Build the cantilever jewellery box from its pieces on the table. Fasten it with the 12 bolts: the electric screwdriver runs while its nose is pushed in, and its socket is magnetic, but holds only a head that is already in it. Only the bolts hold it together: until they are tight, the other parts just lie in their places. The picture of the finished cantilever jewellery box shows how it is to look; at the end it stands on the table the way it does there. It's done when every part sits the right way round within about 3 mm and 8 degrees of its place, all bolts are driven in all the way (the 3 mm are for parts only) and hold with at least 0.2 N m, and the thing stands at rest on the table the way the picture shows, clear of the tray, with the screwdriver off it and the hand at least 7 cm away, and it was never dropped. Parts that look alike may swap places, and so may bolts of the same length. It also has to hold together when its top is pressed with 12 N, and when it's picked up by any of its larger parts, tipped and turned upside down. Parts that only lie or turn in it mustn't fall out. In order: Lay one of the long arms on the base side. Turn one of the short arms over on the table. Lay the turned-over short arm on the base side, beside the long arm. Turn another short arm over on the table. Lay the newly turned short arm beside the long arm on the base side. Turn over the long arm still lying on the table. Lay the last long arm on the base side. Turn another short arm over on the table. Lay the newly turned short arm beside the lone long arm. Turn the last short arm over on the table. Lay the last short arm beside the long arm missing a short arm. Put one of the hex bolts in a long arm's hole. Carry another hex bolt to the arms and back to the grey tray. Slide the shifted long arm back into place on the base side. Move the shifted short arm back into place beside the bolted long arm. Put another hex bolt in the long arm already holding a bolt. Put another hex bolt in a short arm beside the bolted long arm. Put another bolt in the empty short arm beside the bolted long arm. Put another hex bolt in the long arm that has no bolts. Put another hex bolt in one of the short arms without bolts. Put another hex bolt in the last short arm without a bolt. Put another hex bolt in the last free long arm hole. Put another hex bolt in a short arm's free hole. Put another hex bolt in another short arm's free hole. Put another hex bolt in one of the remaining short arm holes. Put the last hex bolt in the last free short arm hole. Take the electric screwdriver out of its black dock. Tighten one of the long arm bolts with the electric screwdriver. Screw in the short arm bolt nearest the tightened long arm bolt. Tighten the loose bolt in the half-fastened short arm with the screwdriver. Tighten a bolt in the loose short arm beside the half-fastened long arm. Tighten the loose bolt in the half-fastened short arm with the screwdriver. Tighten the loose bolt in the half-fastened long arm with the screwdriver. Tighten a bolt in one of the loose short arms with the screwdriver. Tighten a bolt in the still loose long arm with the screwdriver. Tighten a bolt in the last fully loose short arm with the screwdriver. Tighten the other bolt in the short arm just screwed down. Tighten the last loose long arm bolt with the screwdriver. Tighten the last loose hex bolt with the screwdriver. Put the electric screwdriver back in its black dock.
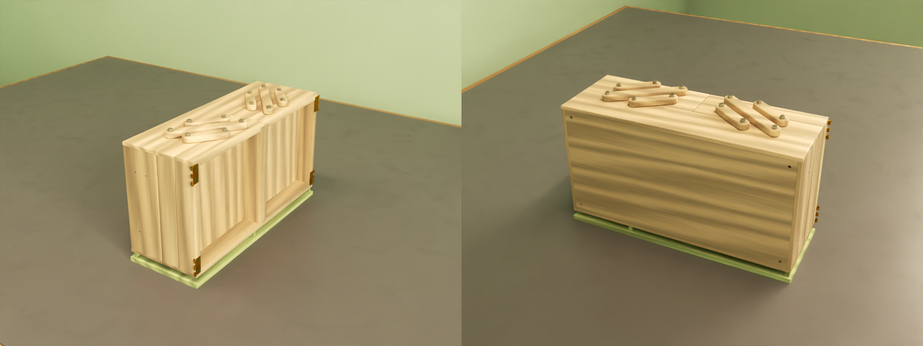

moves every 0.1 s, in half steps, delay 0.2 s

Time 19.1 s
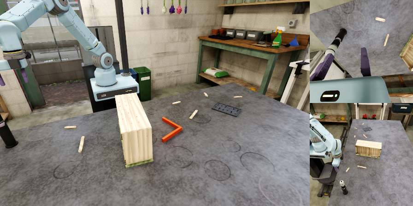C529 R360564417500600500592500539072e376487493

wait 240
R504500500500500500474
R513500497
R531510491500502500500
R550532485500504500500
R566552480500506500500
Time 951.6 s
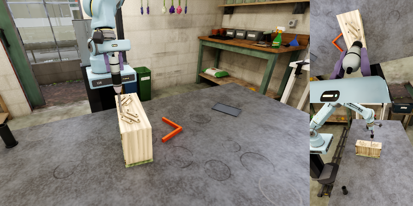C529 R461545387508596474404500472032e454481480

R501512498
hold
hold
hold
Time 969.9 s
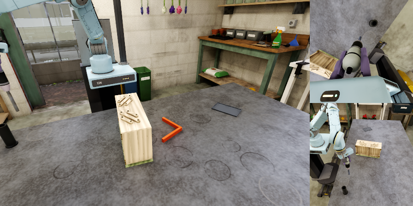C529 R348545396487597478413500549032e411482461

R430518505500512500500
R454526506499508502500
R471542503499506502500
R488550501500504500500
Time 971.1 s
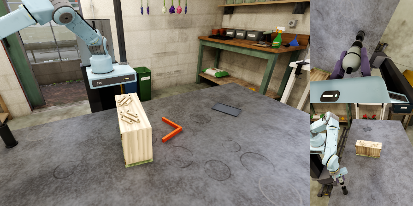C529 R328575397485597479420500560032e399497450

R499544502
R500532500
R501520498
R500512500
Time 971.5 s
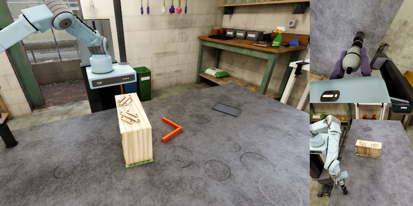C529 R328585397485597479420500560032e398502448

R500508500
R499506502
hold
R499500502
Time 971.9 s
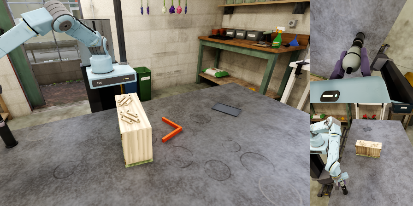C529 R328587396485597479420501560032e398503448

hold
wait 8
R499500502502500501523
hold
hold
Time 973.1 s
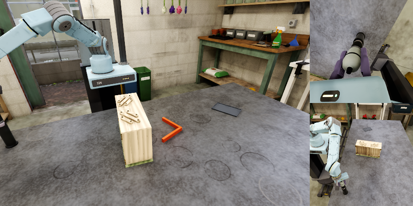C529 R328587396485597479420501560032e398503448

hold
hold
R496490503
R492476507
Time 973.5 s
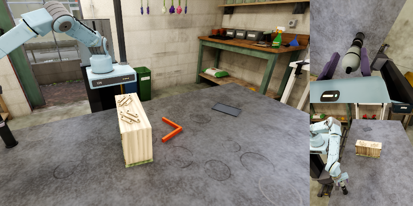C529 R327587397485597479420500560056e398504447

R493452505
R496430503
R500416500
R499418502
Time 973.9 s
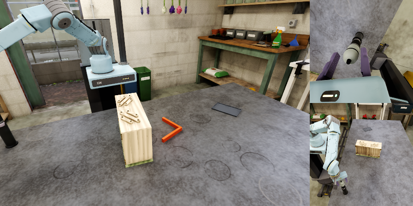C529 R326575398485597479420500560056e398498450

R497436501
R499460502
R498476499
R500484500
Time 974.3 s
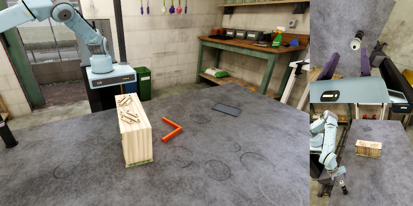C529 R326563398485597479420500560056e399493454

R500492500
hold
hold
hold
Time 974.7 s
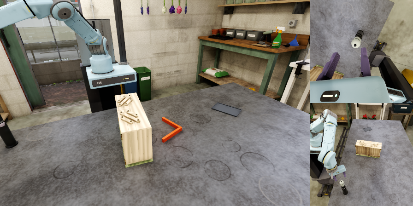C529 R326561398485597479420500560056e399492454

hold
hold
hold
hold
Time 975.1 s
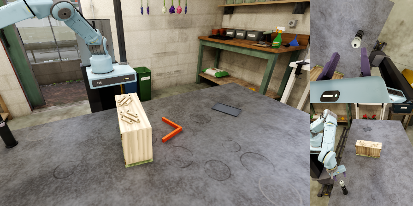C529 R326561398485597479420500560056e399492454

hold
hold
hold
hold
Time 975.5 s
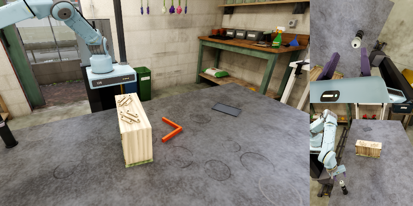C529 R326561398485597479420500560056e399492454

done
